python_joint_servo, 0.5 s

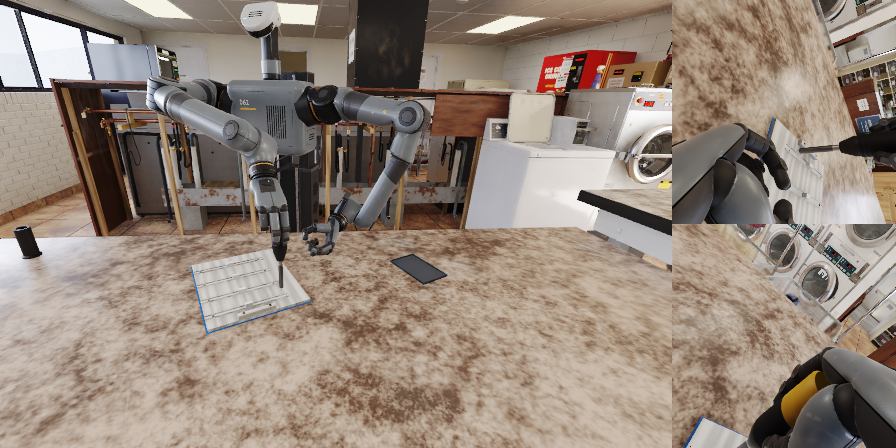R joints 93 13 -88 66 -111 47 -129, 542 232 938, 1 3 -100, 83 56 2, 27, tips 17 27 123, 26 71 125, 6 69 124, -14 42 56. L joints 45 84 -121 113 -80 -62 -84, 391 237 852, 65 -76 4, -63 -50 59, 1, tips 17 -34 108, 25 -59 109, 6 -44 75, -13 -40 66. Torso joints 667. Base. Camera 1150 526 1245, -90 -23 -38, -26 97 2
right.servo_j([1.629, 0.221, -1.536, 1.154, -1.929, 0.828, -2.256])
right.gripper.move(0.027)
right.move_thumb(0.017, 0.027, 0.123)
right.move_index(0.026, 0.071, 0.125)
right.move_middle(0.006, 0.069, 0.124)
right.move_ring(-0.014, 0.042, 0.056)
left.servo_j([0.780, 1.464, -2.112, 1.972, -1.391, -1.077, -1.462])
left.gripper.move(0.001)
left.move_thumb(0.017, -0.034, 0.108)
left.move_index(0.025, -0.059, 0.109)
left.move_middle(0.006, -0.044, 0.075)
left.move_ring(-0.013, -0.040, 0.066)
torso.move(0.667)
base.move(0.000, 0.000, 0.000)

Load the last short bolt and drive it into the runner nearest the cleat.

right.servo_j([1.615, 0.208, -1.549, 1.143, -1.950, 0.808, -2.242])
right.gripper.move(0.011)
right.move_thumb(0.021, 0.060, 0.110)
right.move_index(0.026, 0.053, 0.120)
right.move_middle(0.005, 0.053, 0.117)
right.move_ring(-0.013, 0.042, 0.056)
left.servo_j([0.780, 1.464, -2.113, 1.972, -1.392, -1.079, -1.462])
